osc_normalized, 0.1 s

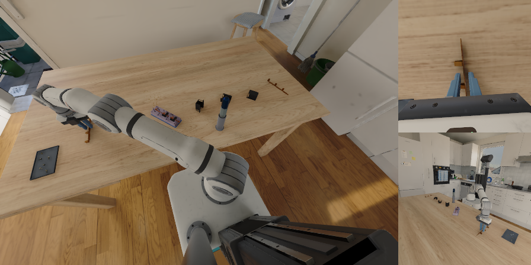R 576 547 781, 0 0 -100, -1 -100 0, 17. Base. Camera -13 126 1397, 48 -18 -86, -35 -94 0

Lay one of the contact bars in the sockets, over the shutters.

[0.001, 0.000, -0.008, 0.000, 0.000, 0.000, 0.69, 0.000, 0.000, 0.000]
